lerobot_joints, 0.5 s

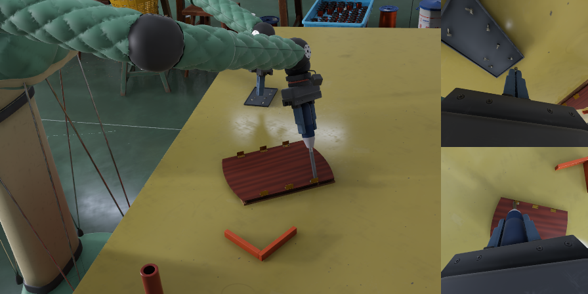R joints 82 10 -109 75 -112 82 -75, 872 51 921, 22 -33 -92, -56 -81 16, 36. L joints 30 65 -54 100 78 -69 -119, 643 457 816, -4 -24 -97, 56 -81 18, 2. Torso joints 843. Camera 1040 -1171 1655, -28 80 -54, 96 28 -9
{"right_j1.pos": 82.0, "right_j2.pos": 9.6, "right_j3.pos": -109.0, "right_j4.pos": 74.8, "right_j5.pos": -112.2, "right_j6.pos": 82.1, "right_j7.pos": -75.0, "right_grip.pos": 32, "left_j1.pos": 29.8, "left_j2.pos": 64.7, "left_j3.pos": -54.0, "left_j4.pos": 99.9, "left_j5.pos": 77.6, "left_j6.pos": -69.0, "left_j7.pos": -119.5, "left_grip.pos": 2, "t1.pos": 842.7}

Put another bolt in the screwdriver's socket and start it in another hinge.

{"right_j1.pos": 82.9, "right_j2.pos": 9.5, "right_j3.pos": -108.4, "right_j4.pos": 76.6, "right_j5.pos": -111.4, "right_j6.pos": 83.1, "right_j7.pos": -74.9, "right_grip.pos": 0, "left_j1.pos": 27.7, "left_j2.pos": 63.0, "left_j3.pos": -49.9, "left_j4.pos": 97.3, "left_j5.pos": 90.0, "left_j6.pos": -67.3, "left_j7.pos": -76.5, "left_grip.pos": 0, "t1.pos": 843.6}
